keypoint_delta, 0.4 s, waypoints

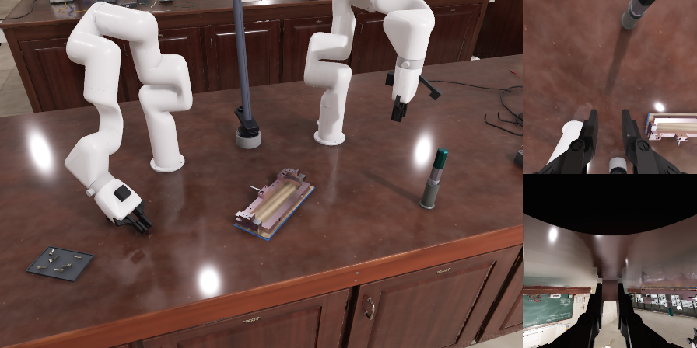R -361 809 889, 68 65 -34, 44 1 90, 17. L 431 569 1142, 0 100 0, -55 0 -84, 30. Camera 839, 0 58 82, 100 0 0

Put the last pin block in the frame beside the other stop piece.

R512466494489521524474521494
